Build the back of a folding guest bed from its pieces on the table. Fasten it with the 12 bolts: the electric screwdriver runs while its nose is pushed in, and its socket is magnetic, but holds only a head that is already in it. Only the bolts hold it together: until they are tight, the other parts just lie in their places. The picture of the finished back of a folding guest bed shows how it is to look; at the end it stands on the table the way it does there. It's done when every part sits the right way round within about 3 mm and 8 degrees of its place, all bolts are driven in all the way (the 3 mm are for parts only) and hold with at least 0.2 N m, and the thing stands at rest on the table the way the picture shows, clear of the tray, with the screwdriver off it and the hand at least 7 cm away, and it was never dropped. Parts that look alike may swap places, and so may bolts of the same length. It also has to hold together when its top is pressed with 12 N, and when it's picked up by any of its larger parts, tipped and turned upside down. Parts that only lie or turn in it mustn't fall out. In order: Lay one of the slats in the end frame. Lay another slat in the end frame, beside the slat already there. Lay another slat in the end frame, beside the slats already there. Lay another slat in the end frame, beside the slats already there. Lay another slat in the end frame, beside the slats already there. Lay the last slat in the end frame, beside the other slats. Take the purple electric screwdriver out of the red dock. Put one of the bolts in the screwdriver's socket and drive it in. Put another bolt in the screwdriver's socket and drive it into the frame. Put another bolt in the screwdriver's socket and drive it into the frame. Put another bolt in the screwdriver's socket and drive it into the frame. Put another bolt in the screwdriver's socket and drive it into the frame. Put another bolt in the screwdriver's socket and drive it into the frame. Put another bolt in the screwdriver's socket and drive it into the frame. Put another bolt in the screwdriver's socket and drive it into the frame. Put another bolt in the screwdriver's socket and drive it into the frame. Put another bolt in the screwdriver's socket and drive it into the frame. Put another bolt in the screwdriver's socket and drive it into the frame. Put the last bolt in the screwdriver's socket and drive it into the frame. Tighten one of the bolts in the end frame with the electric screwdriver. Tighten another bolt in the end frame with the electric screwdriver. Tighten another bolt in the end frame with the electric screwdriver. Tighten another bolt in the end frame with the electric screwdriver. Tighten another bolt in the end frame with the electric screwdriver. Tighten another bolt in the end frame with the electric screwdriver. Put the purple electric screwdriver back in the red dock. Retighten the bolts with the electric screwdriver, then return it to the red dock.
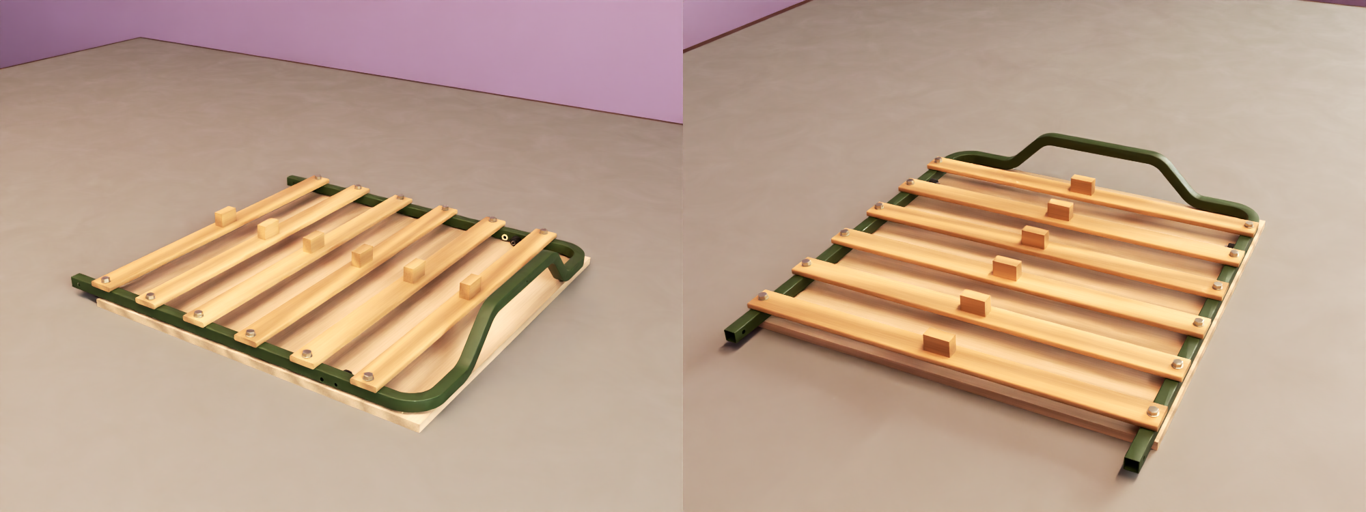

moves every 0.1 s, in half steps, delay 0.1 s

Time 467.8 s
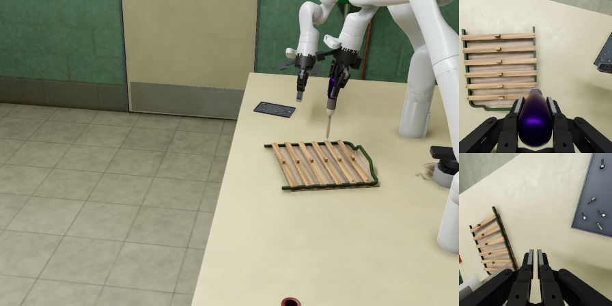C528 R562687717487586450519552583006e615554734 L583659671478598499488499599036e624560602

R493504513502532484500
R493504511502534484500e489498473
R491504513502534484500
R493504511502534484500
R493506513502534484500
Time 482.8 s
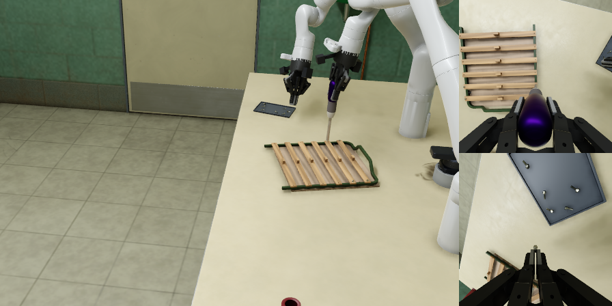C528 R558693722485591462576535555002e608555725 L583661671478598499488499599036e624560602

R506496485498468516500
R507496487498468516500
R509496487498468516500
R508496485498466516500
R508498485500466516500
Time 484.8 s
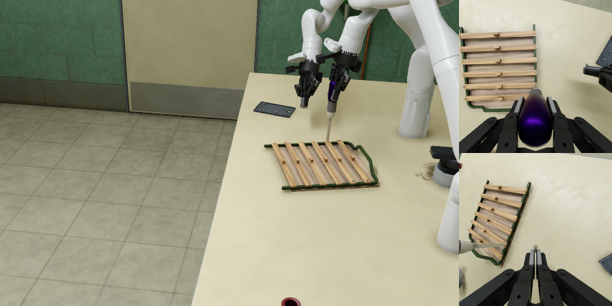C528 R565688705488580441450547573002e617557744 L583661671478598499488499599036e624560602

R508496485496472523500
R508496485496472523500
R506496485496470523500
R506494485498470522500
R507496487498472522500
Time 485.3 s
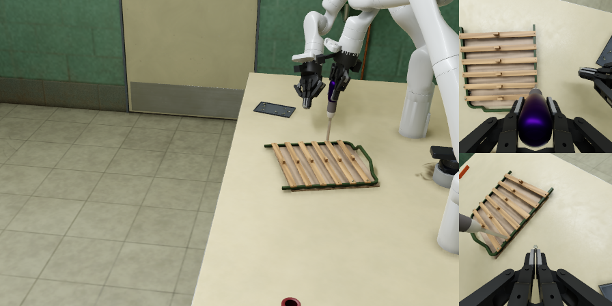C528 R567687701489576436423534554002e619559751 L583661671478598499488499599036e624560602

R508496485496472523500
R508496485496472523500
R508494485496472523500
R509496487496472523500
R507498487498474520500
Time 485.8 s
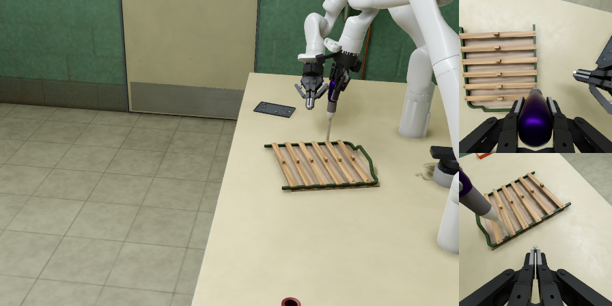C528 R569685697491572431406517530002e621561756 L583661671478598499488499599036e624560602

R505498489498476518500
R505498491498482514500
R504498496499488510500
hold
hold
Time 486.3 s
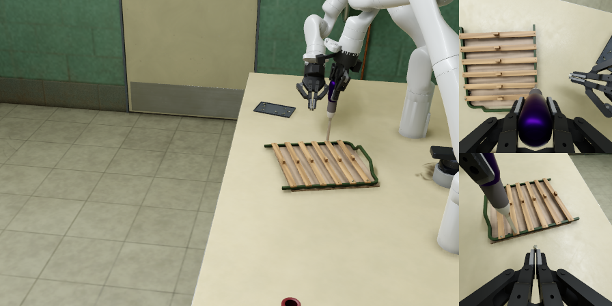C528 R571685694493570429401502511002e622564761 L583661671478598499488499599036e624560602

hold
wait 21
L498500498
L496500498
L494500499
L498500500
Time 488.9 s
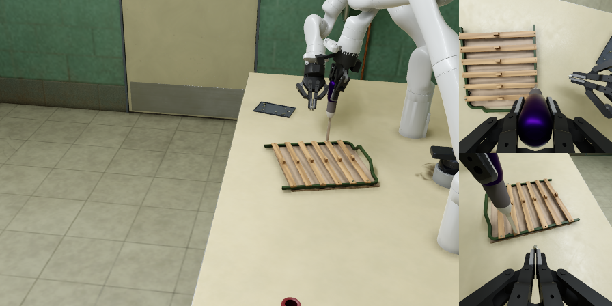C528 R571685694493570429401501511002e622564761 L583661671479598499488498599036e623560602

L504498500
L504498500
hold
L500500500
hold
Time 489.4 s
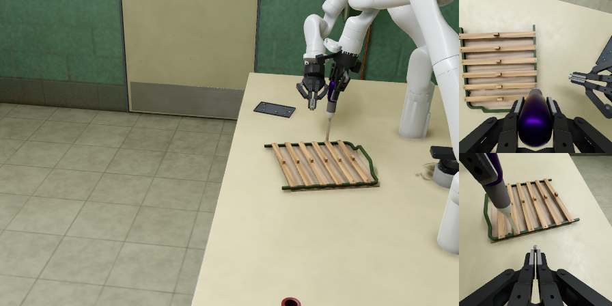C528 R571685694493570429401501511002e622564761 L583662671478598499488498599036e624560602

hold
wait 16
L500500498
L500504498
L500508496
L502510496
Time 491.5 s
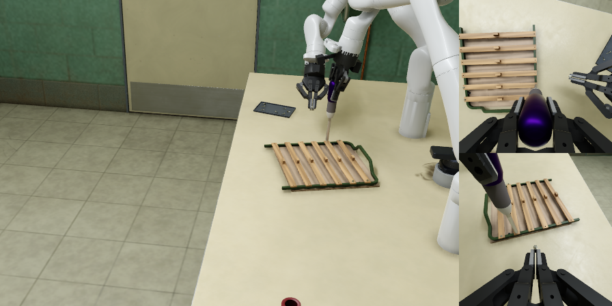C528 R571685694493570429401501511002e622564761 L583662671478598499488498599036e624559602

L502512498
L502512498
L502514498
hold
hold
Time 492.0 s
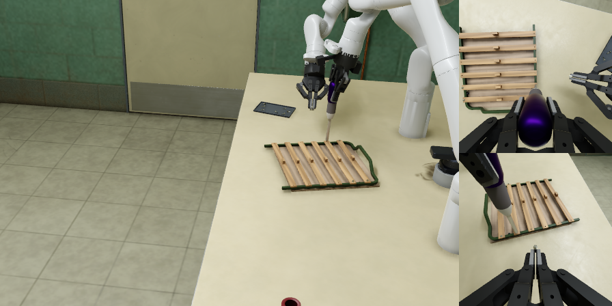C528 R571685694493570429401501511002e622564761 L583662671478598500488498599036e624559602

hold
L502512498
hold
hold
L502512498
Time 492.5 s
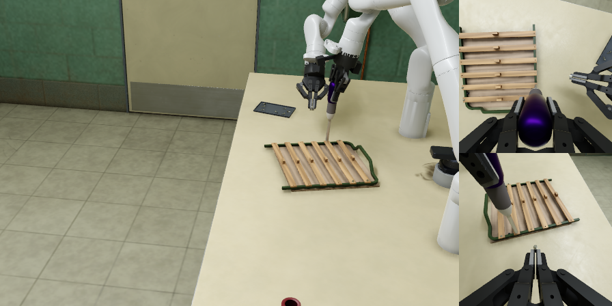C528 R571685694493570429401501511002e622564761 L583662671478598500488498599036e624559602

hold
L502512498
hold
L502512498
hold
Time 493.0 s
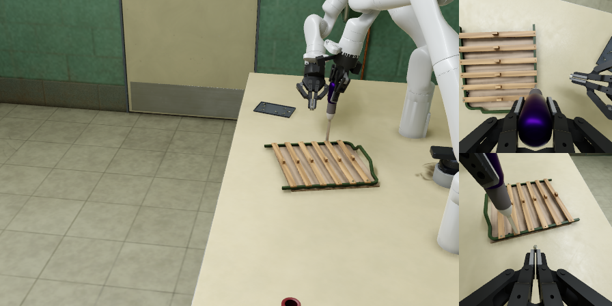C528 R571685694493570429401501511002e622564761 L583663671478598500488498599036e624559602

hold
hold
hold
L502512498
hold
